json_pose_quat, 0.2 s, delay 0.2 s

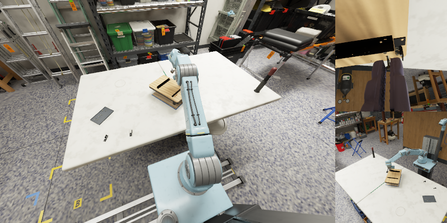R 672 -210 146, -34 -26 -90, 58 -81 2, 7. Base. Camera 11 159 696, 59 -21 -78, -34 -94 0
{"arm": {"position": [0.672, -0.210, 0.146], "rotation": [0.075, 0.929, 0.298, -0.208], "gripper": 0.007}, "base": [0.000, 0.000, 0.000]}

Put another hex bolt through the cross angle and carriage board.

{"arm": {"position": [0.672, -0.211, 0.142], "gripper": 0.008}}
